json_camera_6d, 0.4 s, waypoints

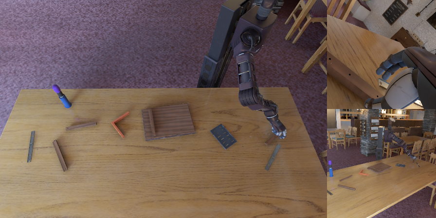R 712 155 1265, 16 72 67, 54 51 -67, 41, tips 13 13 105, 20 66 106, 5 66 105, -8 34 55, -18 33 50. Base. Camera 1180, 2 -52 -85
{"arm": {"position": [0.712, 0.155, 1.265], "rotation": [0.824, -0.472, 0.314, 0.545, 0.506, -0.669], "gripper": 0.041, "thumb": [0.013, 0.013, 0.105], "index": [0.020, 0.066, 0.106], "middle": [0.005, 0.066, 0.105], "ring": [-0.008, 0.034, 0.055], "little": [-0.018, 0.033, 0.050]}, "base": [0.000, 0.000, 0.000]}

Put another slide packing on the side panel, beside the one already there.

{"arm": {"position": [0.712, 0.163, 1.277], "rotation": [0.824, -0.471, 0.313, 0.543, 0.502, -0.673], "gripper": 0.041, "thumb": [0.013, 0.013, 0.105], "index": [0.020, 0.066, 0.106], "middle": [0.006, 0.067, 0.105], "ring": [-0.008, 0.033, 0.055], "little": [-0.018, 0.033, 0.050]}, "base": [0.000, 0.000, 0.000]}
